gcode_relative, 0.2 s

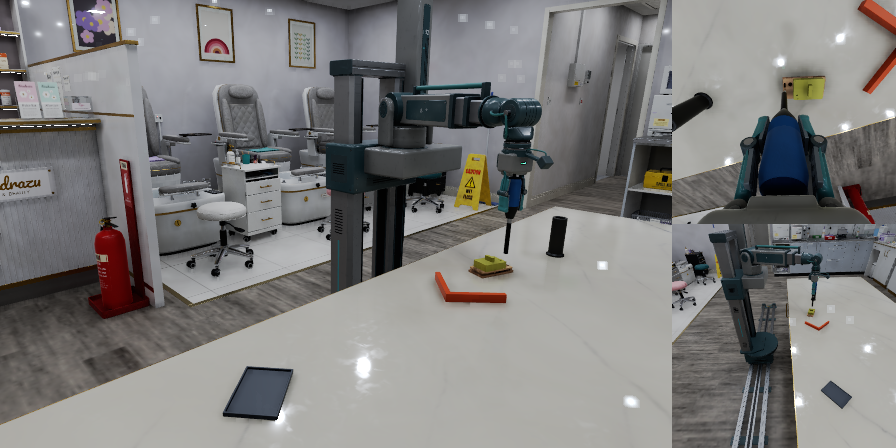R 540 -185 173, 0 0 -100, -32 -95 0, 36. Base. Camera 1037 -1267 425, -70 66 -27, 69 73 0

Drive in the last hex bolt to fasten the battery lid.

G91 G1 X-2.7 Y0.6 Z-11.5 A0.0 B0.0 C0.0 S19.7
